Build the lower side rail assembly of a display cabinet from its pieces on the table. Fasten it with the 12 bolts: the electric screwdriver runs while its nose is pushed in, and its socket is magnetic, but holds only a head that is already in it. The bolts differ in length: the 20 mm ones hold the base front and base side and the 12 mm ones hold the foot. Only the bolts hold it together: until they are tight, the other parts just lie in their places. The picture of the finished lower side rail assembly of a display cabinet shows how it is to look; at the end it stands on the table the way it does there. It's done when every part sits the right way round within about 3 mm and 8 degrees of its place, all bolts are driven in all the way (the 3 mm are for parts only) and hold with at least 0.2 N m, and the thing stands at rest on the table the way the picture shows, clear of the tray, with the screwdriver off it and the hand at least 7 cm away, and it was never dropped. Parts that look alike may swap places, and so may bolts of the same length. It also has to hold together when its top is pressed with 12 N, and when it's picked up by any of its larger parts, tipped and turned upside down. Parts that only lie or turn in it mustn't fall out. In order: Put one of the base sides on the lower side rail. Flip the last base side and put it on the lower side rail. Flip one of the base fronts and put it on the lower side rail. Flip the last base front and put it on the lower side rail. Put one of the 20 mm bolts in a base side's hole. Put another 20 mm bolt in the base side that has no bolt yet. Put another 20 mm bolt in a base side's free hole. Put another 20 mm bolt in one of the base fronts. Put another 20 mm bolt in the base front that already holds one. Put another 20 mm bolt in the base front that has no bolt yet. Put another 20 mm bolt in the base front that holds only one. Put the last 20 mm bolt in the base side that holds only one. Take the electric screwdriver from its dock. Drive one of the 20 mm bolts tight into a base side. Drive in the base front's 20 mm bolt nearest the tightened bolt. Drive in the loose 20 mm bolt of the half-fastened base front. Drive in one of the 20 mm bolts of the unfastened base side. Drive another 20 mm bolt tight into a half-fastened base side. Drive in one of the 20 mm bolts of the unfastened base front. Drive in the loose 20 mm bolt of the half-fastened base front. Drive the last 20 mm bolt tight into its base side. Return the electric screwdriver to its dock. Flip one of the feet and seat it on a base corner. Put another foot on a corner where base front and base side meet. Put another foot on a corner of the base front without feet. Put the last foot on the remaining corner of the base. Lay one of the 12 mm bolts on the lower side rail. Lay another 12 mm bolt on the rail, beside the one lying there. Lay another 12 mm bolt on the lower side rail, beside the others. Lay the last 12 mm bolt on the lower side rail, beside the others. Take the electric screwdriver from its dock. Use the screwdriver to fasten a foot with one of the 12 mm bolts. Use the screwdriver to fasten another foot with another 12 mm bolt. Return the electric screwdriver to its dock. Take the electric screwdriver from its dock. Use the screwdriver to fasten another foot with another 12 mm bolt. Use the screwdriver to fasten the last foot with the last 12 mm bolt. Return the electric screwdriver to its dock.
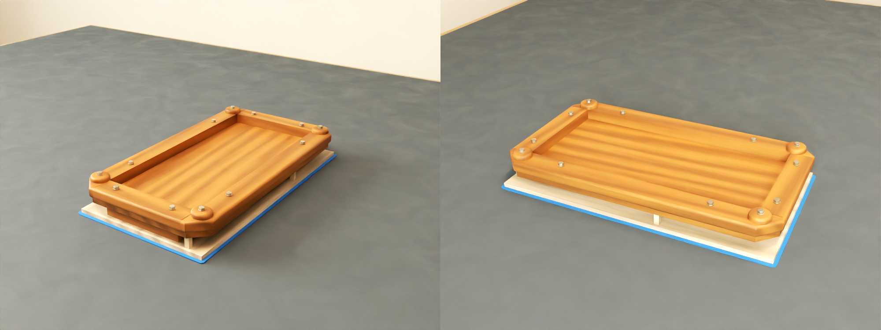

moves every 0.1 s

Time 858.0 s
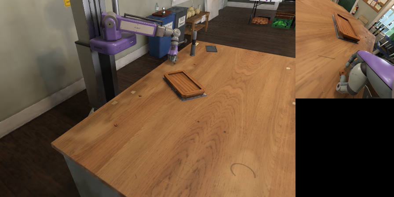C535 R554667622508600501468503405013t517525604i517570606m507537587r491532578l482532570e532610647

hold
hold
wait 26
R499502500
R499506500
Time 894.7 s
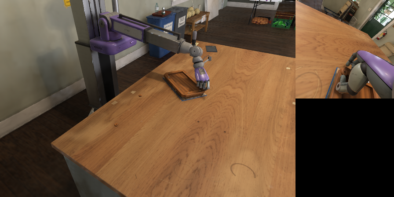C535 R586659510506600504520503402015t518525604i517574605m506535582r491531573l483531565e553605549

R499491500m500501503l500501502
Ri500498500m500501502r500500502l499501505
Rr500501501
Rm500501502l500501503
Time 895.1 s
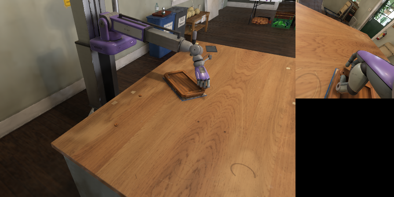C535 R586657510506600504520503402014t518525604i517571605m506536586r492531578l482532569e553603549

hold
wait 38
R499494503
R500485509
R501480521
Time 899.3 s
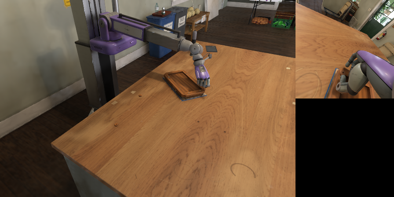C535 R586654511506600504520503402014t518525604i517571605m506536587r492532579l482532570e553601550

R502481535
R503484546
R504485550
R504487551
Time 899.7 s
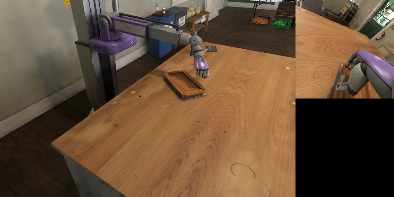C535 R587648528506600504520502402014t518525604i517571605m506536587r492532579l482532570e553595565

R504490550
R504493550
R504495551501501500500
R504497551
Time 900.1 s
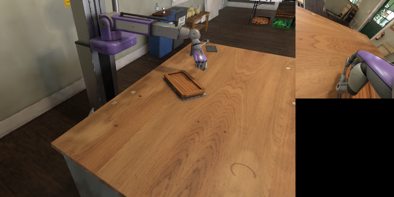C535 R589645549506600504519503402014t518525604i517571605m506536587r492532579l482532570e554593583

R505499552
R505500551
R504499551
R503499551
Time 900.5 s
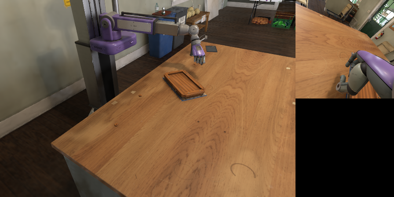C535 R591645570506600504519503402014t518525604i517571605m506536587r492532579l482532570e555593602

R503502551
R504506549
R504511549
R503516547
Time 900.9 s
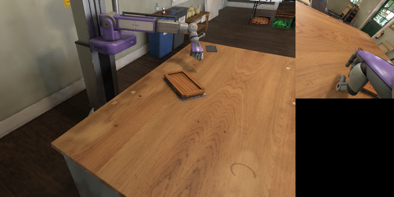C535 R593647591506600504519503402014t518525604i517571605m506536587r492532579l482532570e556595619

R503521545
R503524543
R503526542
R503524537
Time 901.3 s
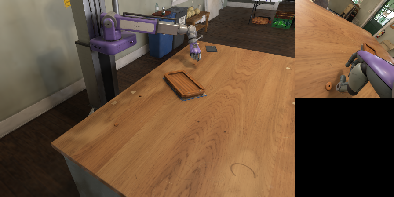C535 R594656607506600504519503402014t518525604i517571605m506536587r492532579l482532570e558603634

R502521528
R501517517
R500515508
R500510502
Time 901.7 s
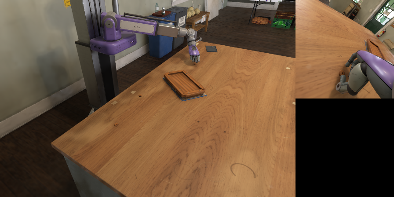C535 R596665618506600504519503402014t518525604i517571605m506536587r492532579l482532570e559610641

R499505500
hold
hold
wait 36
R499500499
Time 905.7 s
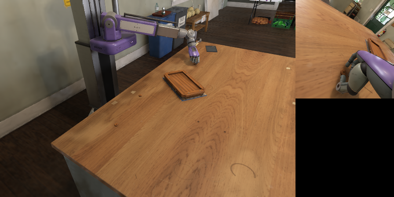C535 R595667618506600505519503402014t518525604i517571605m506536587r492532579l482532570e559611641

R499503499
R500506499
R500506499
R499505499
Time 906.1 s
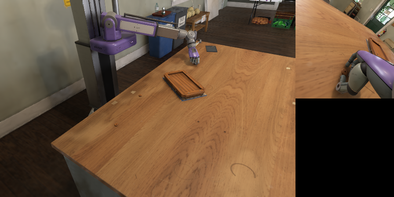C535 R596669618506600505519503402014t518525604i517571605m506536587r492532579l482532570e559613641

R499504499
R499504500
R499504500
hold
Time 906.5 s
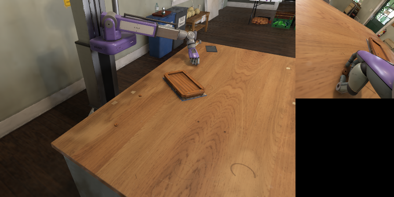C535 R596670618506600504519503402013t518525604i517570604m506537587r492532579l482532570e559614641

R499502500
hold
Ri500501502
Rt500503500i500498501
Rt500502500i500499501m500500499r500499499
Rt500505499i501496499m500498496r500499496l501499498
Rt500507498i501493498m500498496l501499496
Rt500507498i501492498m500498496r500499496l502499496
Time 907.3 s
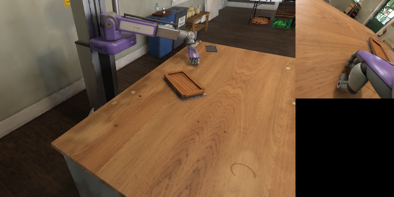C535 R596670618506600504519503402006t518530603i518566603m506535584r492531576l482532568e559614641

Rt500506498m500498496r500499496l502499496
R499501500m500498496r500499496l501499496
Rt501505498i501496499m500499496r500499496l501499496
R499502500t501506498i501494499m500499496r500499496l501499496
